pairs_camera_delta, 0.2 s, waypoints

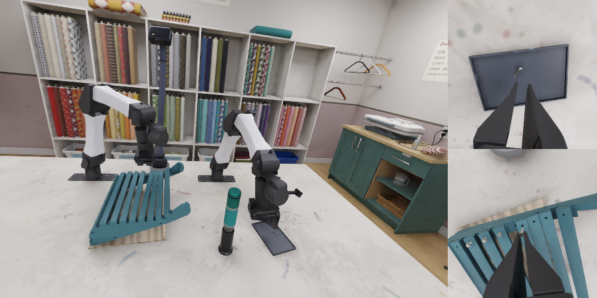R -317 64 877, -7 86 51, 99 1 13, 6. L 186 276 731, 5 95 31, 7 31 -95, 14. Camera 556, 11 -92 -37

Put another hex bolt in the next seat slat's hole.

R: position x=+0 y=+0 z=+0 rotation rx=-0.2 ry=+0.4 rz=+0.3 grip=-6 | L: rotation rx=+0.0 ry=-0.1 rz=+0.0 grip=+1
